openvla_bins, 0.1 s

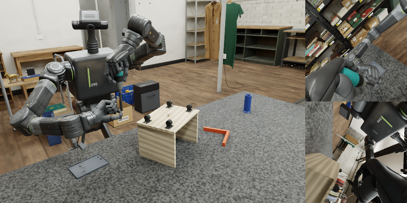R -119 48 978, 98 -5 20, -21 -43 88, 0, tips 18 40 106, 19 52 108, 6 44 64, -10 42 57, -22 42 52. L -136 -85 921, 6 94 34, 87 -21 44, 29, tips 15 -20 124, 24 -64 126, 7 -64 125, -10 -43 56, -22 -42 51. Base. Camera 600, -4 -93 -35

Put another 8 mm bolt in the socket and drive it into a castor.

128 128 128 128 128 128 0 128 128 128 128 128 128 128 129 128 128 128 128 128 128 128 128 129 128 128 128 128 38 128 128 128 128 128 128 128 128 128 128 128 128 128 128 128 128 128 128
